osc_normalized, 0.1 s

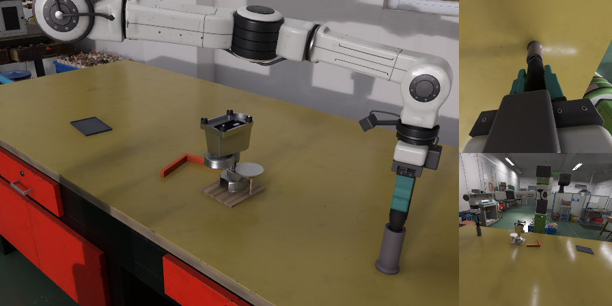R 628 -604 924, 0 0 -100, -97 -25 0, 33. Base. Camera -114 -842 1346, 67 61 -43, 68 -73 2

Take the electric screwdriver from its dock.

[0.004, 0.000, 0.100, 0.000, 0.000, 0.000, 1.00, 0.000, 0.000, 0.000]
